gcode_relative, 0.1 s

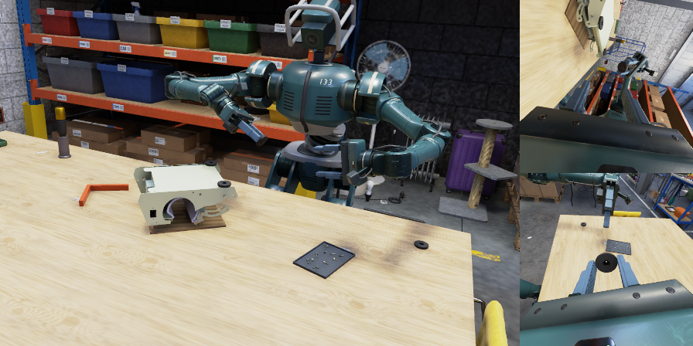R 485 -19 245, 20 87 -45, 95 -5 32, 38. L 523 179 222, -21 -95 -21, -7 -20 98, 58. Base. Camera 1585 457 579, -86 -37 -35, -41 91 6

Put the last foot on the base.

T1 G91 G1 X-8.8 Y-21.7 Z-0.6 A-7.7 B0.7 C0.4 S0.3
T2 G91 G1 X-5.5 Y16.5 Z-10.5 A5.5 B4.4 C2.2 S57.9
